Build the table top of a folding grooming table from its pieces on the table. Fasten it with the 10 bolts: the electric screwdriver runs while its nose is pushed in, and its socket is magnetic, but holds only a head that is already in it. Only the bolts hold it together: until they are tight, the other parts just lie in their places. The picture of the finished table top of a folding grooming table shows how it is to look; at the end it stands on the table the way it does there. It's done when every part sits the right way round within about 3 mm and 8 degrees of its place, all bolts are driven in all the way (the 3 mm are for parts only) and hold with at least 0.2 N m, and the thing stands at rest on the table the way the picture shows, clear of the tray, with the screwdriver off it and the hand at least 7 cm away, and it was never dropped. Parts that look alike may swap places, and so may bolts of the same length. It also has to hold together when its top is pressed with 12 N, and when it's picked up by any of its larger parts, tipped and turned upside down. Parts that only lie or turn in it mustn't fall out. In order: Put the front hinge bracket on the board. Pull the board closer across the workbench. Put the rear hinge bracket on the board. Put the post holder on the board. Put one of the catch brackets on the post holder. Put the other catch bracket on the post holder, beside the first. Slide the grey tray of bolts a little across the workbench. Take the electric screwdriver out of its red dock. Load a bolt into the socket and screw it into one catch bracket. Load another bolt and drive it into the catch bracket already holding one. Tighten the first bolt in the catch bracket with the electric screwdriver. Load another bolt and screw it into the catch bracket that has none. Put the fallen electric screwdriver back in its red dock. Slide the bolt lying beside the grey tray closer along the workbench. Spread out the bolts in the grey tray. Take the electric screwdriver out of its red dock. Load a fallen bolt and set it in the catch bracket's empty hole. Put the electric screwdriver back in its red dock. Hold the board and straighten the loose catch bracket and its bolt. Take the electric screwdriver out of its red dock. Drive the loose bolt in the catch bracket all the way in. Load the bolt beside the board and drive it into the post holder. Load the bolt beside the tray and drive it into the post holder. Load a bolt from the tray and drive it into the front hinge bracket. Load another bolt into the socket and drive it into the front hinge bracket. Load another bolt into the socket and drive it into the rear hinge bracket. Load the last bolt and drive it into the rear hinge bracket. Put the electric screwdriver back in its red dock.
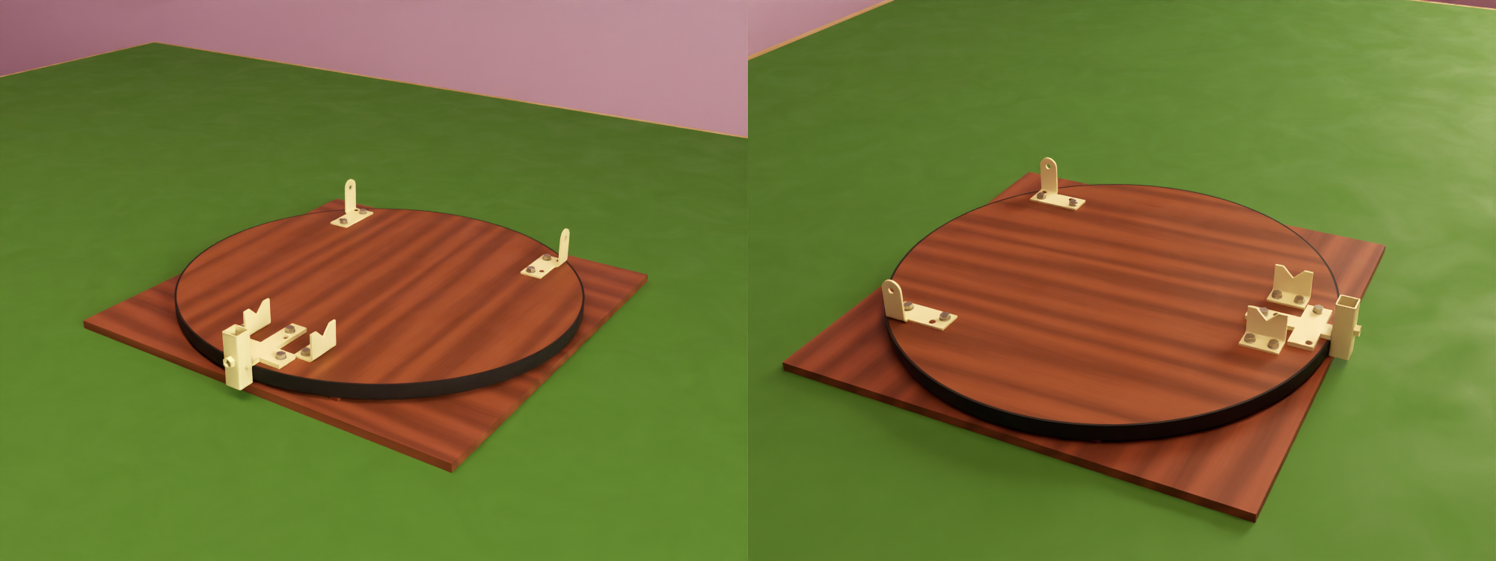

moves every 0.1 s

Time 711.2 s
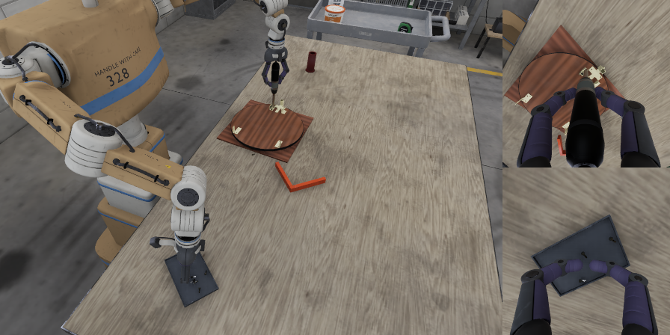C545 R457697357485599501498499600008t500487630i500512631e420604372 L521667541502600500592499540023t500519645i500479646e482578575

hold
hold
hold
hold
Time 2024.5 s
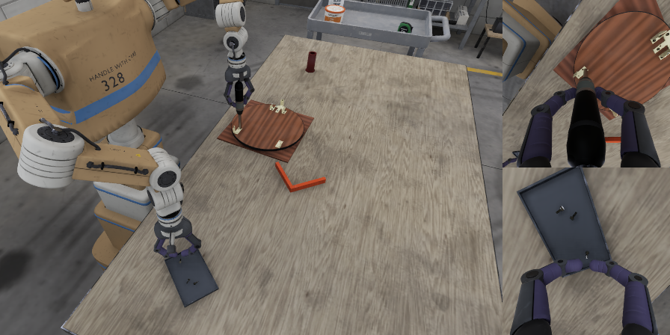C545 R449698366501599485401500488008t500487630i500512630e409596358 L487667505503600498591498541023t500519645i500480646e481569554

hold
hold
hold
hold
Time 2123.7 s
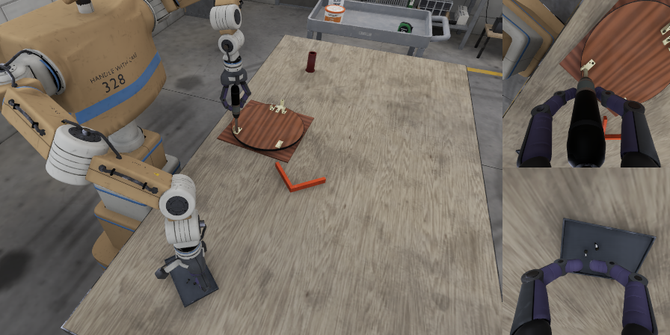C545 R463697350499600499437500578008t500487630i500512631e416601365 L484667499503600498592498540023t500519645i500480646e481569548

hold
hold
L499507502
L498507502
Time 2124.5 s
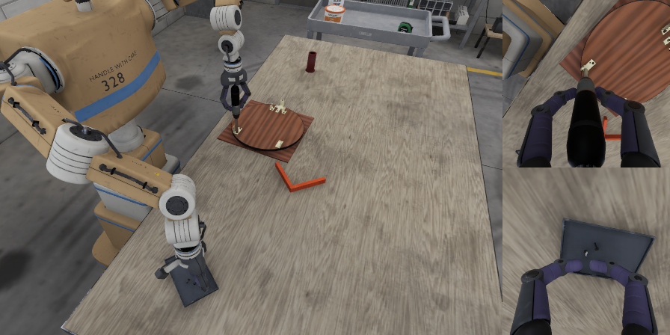C545 R463697350499600499437500578008t500487630i500512631e416601365 L484667499503600498592498540023t500519645i500480646e481569547

hold
hold
hold
hold
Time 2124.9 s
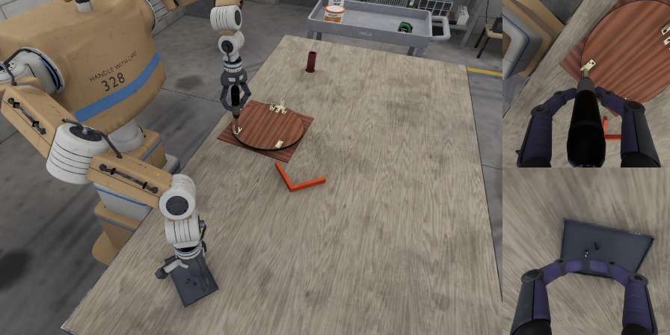C545 R463697350499600499437500578008t500487630i500512631e416601365 L484667499503600498592498540023t500519645i500480646e481569547

hold
hold
hold
hold
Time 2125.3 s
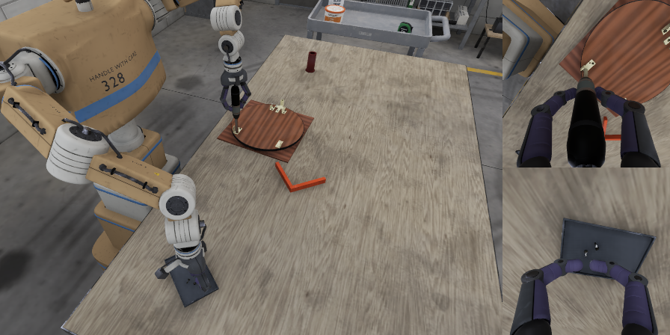C545 R463697350499600499437500578008t500487630i500512631e416601365 L484667499503600498592498540023t500520645i500480646e481569547

hold
hold
hold
hold
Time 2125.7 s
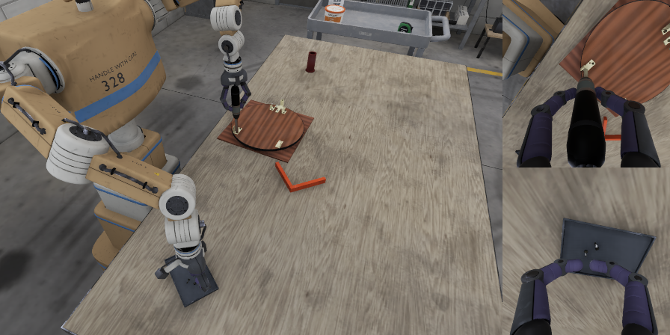C545 R463697350499600499437500578008t500487630i500512631e416601365 L484667499503600498592498540023t500520645i500480646e481569547

hold
hold
hold
hold
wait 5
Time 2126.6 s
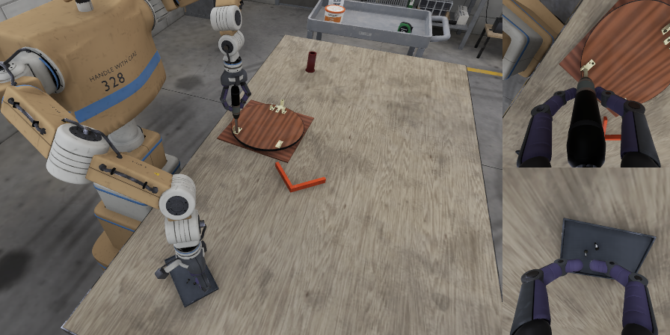C545 R463697350499600499437500578008t500487630i500512631e416601365 L484667499503600498592498540023t500520645i500480646e481569547

hold
hold
hold
hold
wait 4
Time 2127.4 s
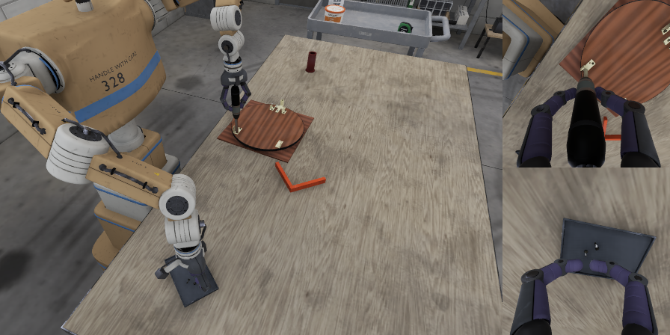C545 R463697350499600499437500578008t500487630i500512631e416601365 L484667499503600498592498540023t500520645i500480646e481569547

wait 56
R499499501
R498505501500499499500
R498513501
R498513501
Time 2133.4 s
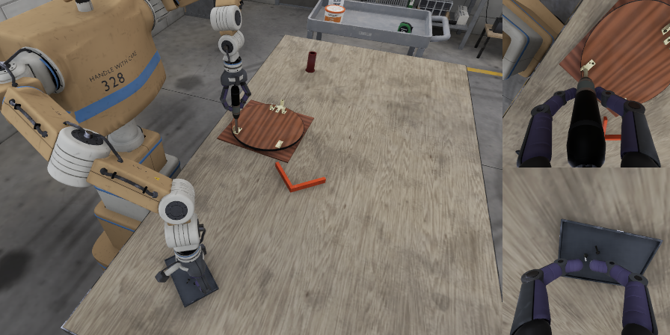C545 R463700349499600500436500577008t500487630i500512631e416603365 L484667499503600498592498540023t500520645i500480646e481569547

R499509501500499500500
R500505501
R499504501
R499502500
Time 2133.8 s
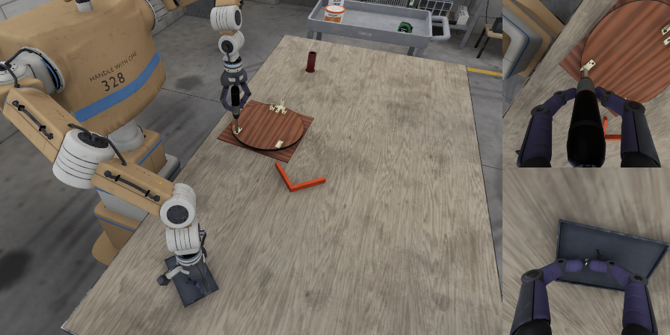C545 R463703349500600500436500577008t500487630i500512630e417606366 L484667499503600498592498540023t500520645i500480646e481569547

hold
hold
hold
Rt500499501
hold
hold
hold
Rt500498502i500501502
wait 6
Rt500498502
R498500501 L498505502
R498499501 L498502502
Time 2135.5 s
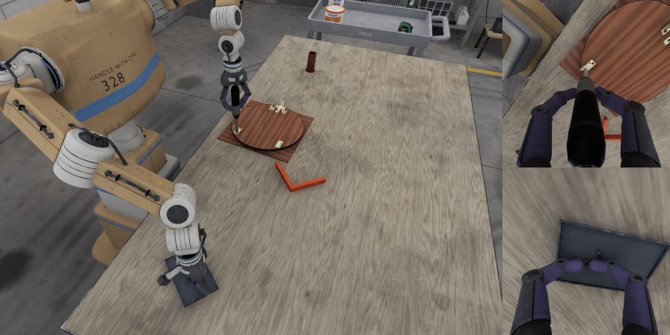C545 R463703349500600500436500576008t500487630i500512630e417606367 L484667499503600498592498540023t500520645i500480646e481569547

Ri500502502 L498498502
R498500501t500498502 L499493502
L499487501
L499480500
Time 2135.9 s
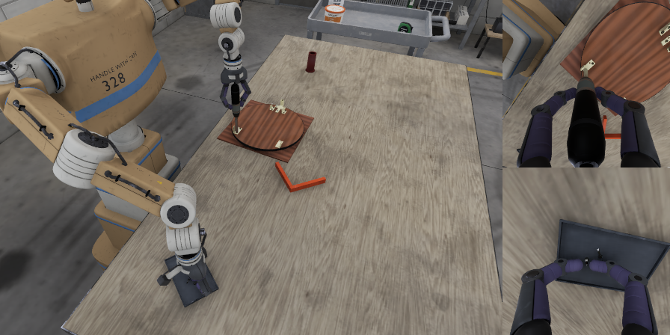C545 R463703349499600500436500576008t500487630i500512631e417606366 L484665499503600498592498540023t500520646i500480646e481567548

R498501501 L499476498
L500478497
Rt500498501 L501484497
L500492499
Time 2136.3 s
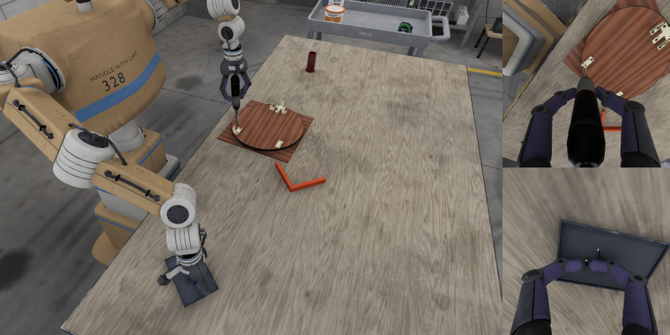C545 R463703349500600500436500576009t500487630i500512631e417606366 L484656498503600498592498540023t500520646i500480646e478563549

Ri500502501
hold
Rt500504500i500495500 L499498500
hold
Rt500505500
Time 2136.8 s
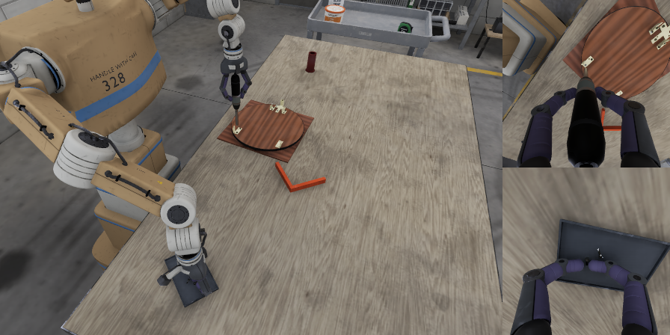C545 R463703349500600500436500576006t500488630i500511630e417606366 L484656498503600498592498540023t500520646i500480646e478562549

Rt500504500i500495500
hold
Rt500503501i500497501
Rt500501499i500497498
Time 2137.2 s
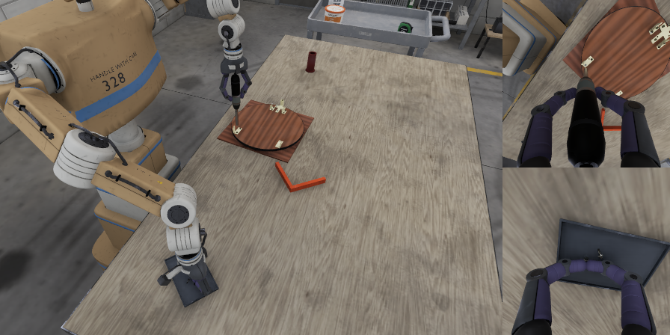C545 R463703349500600500436500576000t500493630i500507630e417606366 L484656498503600498592498540023t500520646i500480646e478562549

Rt500501498i500496497
Rt500502498i500494497
Rt500503499
Rt500504499i500494498
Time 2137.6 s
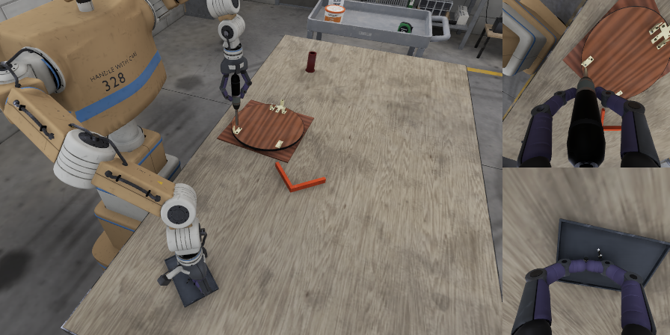C545 R463703349499600500436500576000t500492629i500506630e417606366 L484656498503600498592498540023t500520646i500480646e478562549

Rt500505498i500493497
Ri500492496
Rt500505497i500491495
Rt500506497i500490495
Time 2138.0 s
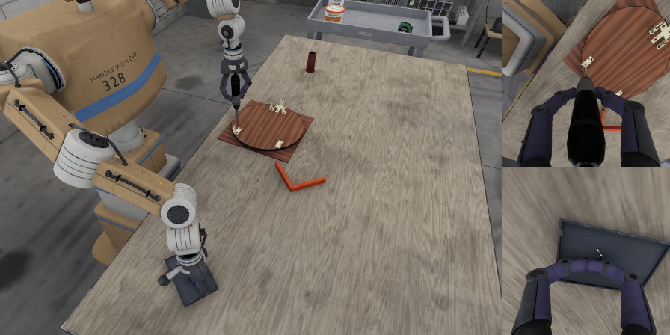C545 R463703349500600500436500576000t500493629i500506630e417606366 L484656498503600498592498540023t500520646i500480646e478562549

Rt500506496i500490494
Rt500507496i500489494
hold
Ri500488493
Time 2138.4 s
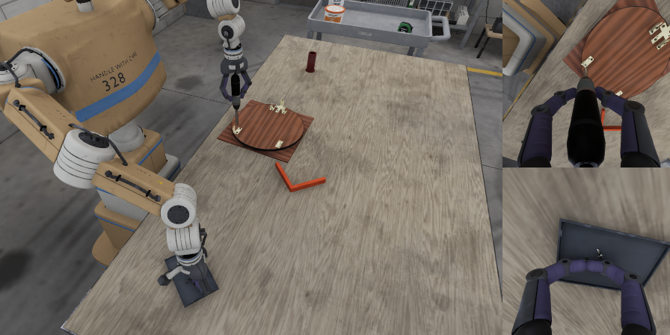C545 R463703349499600500436500576000t500493629i500506630e417606366 L484656498503600498592498540023t500520646i500480646e478562549

Rt500508495i500487492
hold
hold
hold
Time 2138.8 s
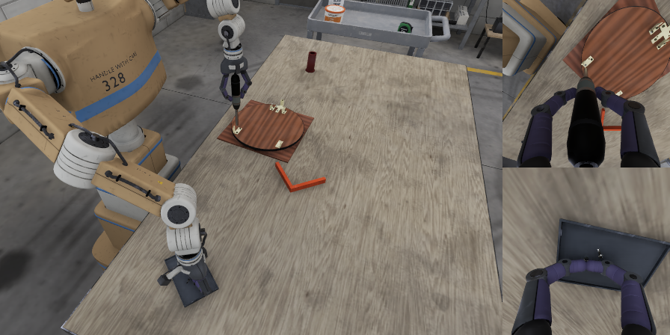C545 R463703349499600500436500576000t500493629i500506630e417606366 L484656498503600498592498540023t500520646i500480646e478562549

hold
hold
hold
hold
